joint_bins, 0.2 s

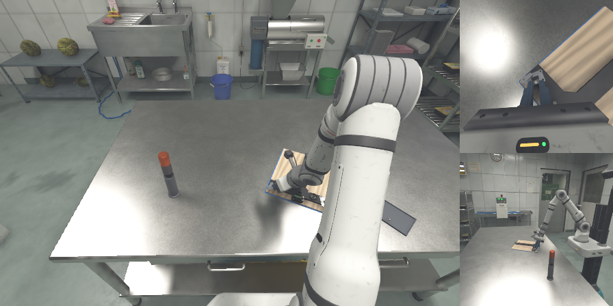R joints 14 36 127 101 22 -139, 555 -35 35, 43 28 -86, 48 -88 -5, 11. Torso joints 455. Base. Head 0 43. Camera 6 151 731, 73 1 -69, 1 -100 0

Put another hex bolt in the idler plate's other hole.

128 127 128 125 128 131 26 128 128 128 128 128 128
